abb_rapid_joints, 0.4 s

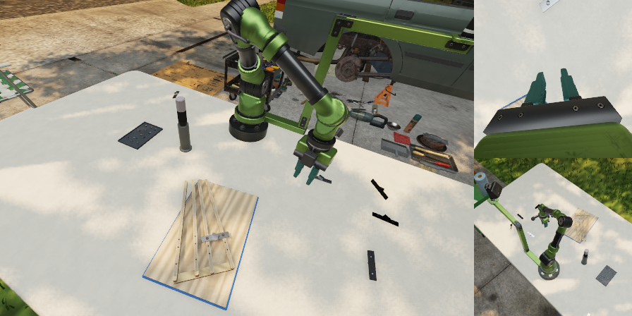R joints 3 37 69 114 -60 69 79, 236 290 97, 0 0 -100, 21 98 0, 32. Camera 721 275 562, -66 -29 -69, -47 88 8
MoveAbsJ [3.0,37.1,69.1,113.6,-60.3,69.1,78.9], vmax, fine, tool0;
g_MoveTo 31.6;

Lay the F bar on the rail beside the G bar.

MoveAbsJ [-11.5,37.3,66.3,115.7,-59.8,65.1,102.8], vmax, fine, tool0;
